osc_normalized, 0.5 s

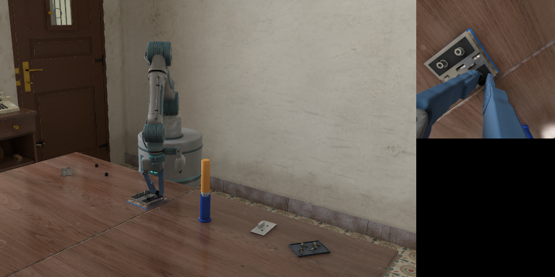R 460 332 803, -4 5 -100, -58 81 7, 14. Base. Camera 1737 1486 1505, -78 -56 -27, -59 81 1

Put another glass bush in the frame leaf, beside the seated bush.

[0.014, -0.019, -0.023, 0.005, 0.005, 0.000, 1.00, 0.000, 0.000, 0.000]
